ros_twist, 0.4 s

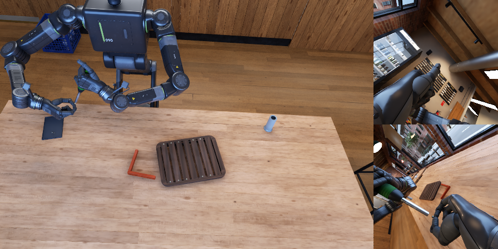R 434 -141 972, -57 79 -23, 82 52 -23, 0, tips 19 41 106, 20 53 107, 6 45 63, -10 43 56, -22 42 51. L 379 -74 1175, -83 -47 30, -56 66 -51, 0, tips 65 -95 79, 22 -33 65, 5 -30 62, -11 -27 57, -27 -39 72. Base. Camera 1212 330 1881, -61 3 -79, -2 100 6

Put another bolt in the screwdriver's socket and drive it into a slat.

right_twist: {linear: {x: 0.000, y: 0.003, z: 0.007}, angular: {x: 0.03, y: -0.26, z: -0.48}}
right_gripper: {position: 0.000}
right_thumb: {thumb_x: 0.000, thumb_y: 0.000, thumb_z: 0.000}
right_index: {index_x: 0.000, index_y: 0.000, index_z: 0.000}
right_middle: {middle_x: 0.000, middle_y: 0.000, middle_z: 0.000}
right_ring: {ring_x: 0.000, ring_y: 0.000, ring_z: 0.000}
right_little: {little_x: 0.000, little_y: 0.000, little_z: 0.000}
left_twist: {linear: {x: 0.009, y: -0.009, z: 0.008}, angular: {x: -0.02, y: 0.11, z: 0.20}}
left_gripper: {position: 0.000}
left_thumb: {thumb_x: 0.000, thumb_y: 0.000, thumb_z: 0.000}
left_index: {index_x: 0.000, index_y: 0.000, index_z: 0.000}
left_middle: {middle_x: 0.000, middle_y: 0.000, middle_z: 0.000}
left_ring: {ring_x: 0.000, ring_y: 0.000, ring_z: 0.000}
left_little: {little_x: 0.000, little_y: 0.000, little_z: 0.000}
cmd_vel: {linear: {x: 0.000, y: 0.000}, angular: {z: 0.000}}
